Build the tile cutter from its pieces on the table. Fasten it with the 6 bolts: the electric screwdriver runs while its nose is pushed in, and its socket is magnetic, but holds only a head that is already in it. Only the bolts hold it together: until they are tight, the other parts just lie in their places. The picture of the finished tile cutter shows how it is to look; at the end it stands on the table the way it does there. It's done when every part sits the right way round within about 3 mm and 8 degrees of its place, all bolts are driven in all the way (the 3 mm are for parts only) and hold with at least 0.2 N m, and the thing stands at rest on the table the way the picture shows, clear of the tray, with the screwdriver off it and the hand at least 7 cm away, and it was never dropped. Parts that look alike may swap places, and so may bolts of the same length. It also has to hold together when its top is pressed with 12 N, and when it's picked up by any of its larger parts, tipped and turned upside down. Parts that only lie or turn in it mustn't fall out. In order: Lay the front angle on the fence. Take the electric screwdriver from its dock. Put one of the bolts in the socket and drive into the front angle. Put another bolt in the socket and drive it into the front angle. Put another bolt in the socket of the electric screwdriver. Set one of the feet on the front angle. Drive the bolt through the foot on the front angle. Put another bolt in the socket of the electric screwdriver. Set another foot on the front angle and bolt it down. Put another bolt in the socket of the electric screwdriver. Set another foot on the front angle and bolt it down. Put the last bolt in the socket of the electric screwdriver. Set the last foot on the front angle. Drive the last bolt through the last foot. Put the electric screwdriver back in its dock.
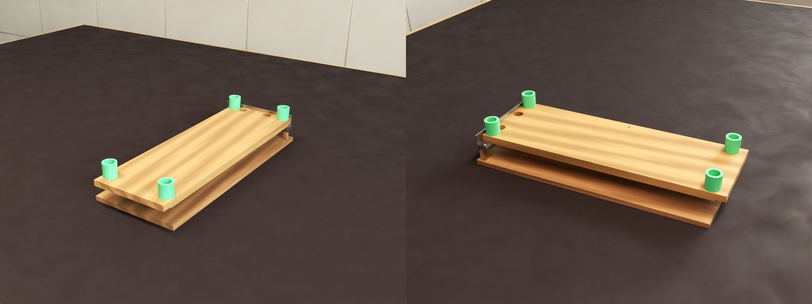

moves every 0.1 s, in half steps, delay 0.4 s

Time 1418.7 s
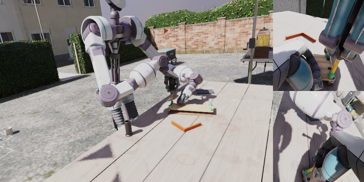C518 R556609580491599494592510537018t524538653i533574653m509580653e449586509 L566635575437577509514500599000t524451633i528435635m509445581e559585696

Rm499485495
hold
hold
hold
hold
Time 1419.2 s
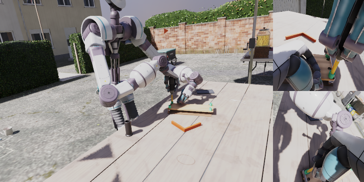C518 R556609580491599494592510537018t524538653i533575653m509580653e449586508 L566635575437577509514500599000t524451633i528435635m509445581e559585696

hold
hold
hold
hold
hold
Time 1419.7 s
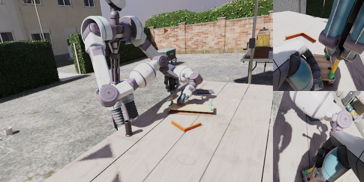C518 R556609580491599494592510538018t524538653i533575653m508580653e449586509 L566635575437577509514500599000t524451633i528435635m509445581e559585696

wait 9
Ri499491497
hold
hold
Ri498492497
Rm499485494
hold
hold
hold
hold
Rt501528489m500485494
hold
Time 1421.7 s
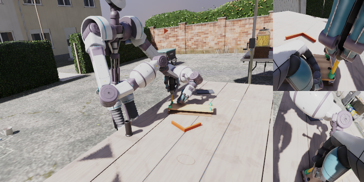C518 R556609580491599494592510538018t524539653i533575653m508580653e449586508 L566635575437577509514500599000t524451633i528435635m509445581e559585696

hold
hold
R497516497
R497518497
Rt500528490
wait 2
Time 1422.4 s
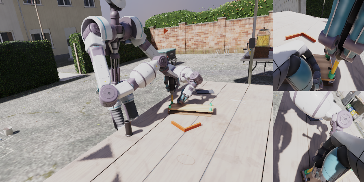C518 R556609580491599494592510537018t524538652i533575653m508580653e449586509 L566635575437577509514500599000t524451633i528435635m509445581e559585696

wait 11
Ri499492498
hold
hold
Rm500484494
hold
hold
hold
hold
hold
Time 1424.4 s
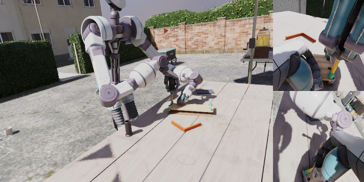C518 R556609580492599494592510537018t524538653i533575653m508580653e448586509 L566635575437577509514500599000t524451633i528435635m509445581e559585696

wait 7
Rm499484493
hold
hold
hold
hold
Rt499528490
hold
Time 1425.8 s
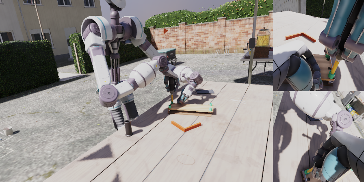C518 R556609580492599494592510537018t524538653i534574653m508580653e448586509 L566635575437577509514500599000t524451633i528435635m509445581e559585696

hold
Rt500528490
hold
hold
hold
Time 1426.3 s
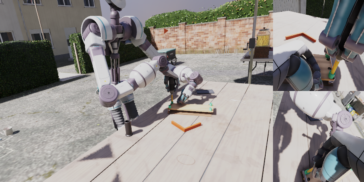C518 R556609580492599494592510537018t524538653i533574653m508580653e448586509 L566635575437577509514500599000t524451633i528435635m509445581e559585696

hold
hold
hold
hold
R497514495
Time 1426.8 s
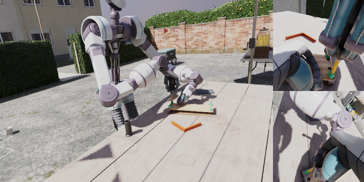C518 R556609580492599494592510537018t524538653i533574653m508580653e448586509 L566635575437577509514500599000t524451633i528435635m509445581e559585696

R497512495
R499508498 L502504499
R497504497 L502506499
R497502495 L500508500
R499502496m500483493 L500508500
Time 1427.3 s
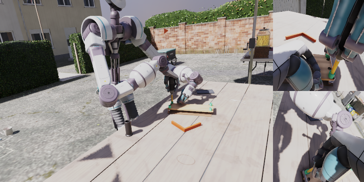C518 R556609580492599494592510537018t524538653i533574653m508580653e448586508 L566635575437577509514500599000t524451633i528435635m509445581e559585696

R499500498 L498510499
R499500498 L498510499
R499498498 L499510502
R499494498 L498512501
R500488500 Lt499497499
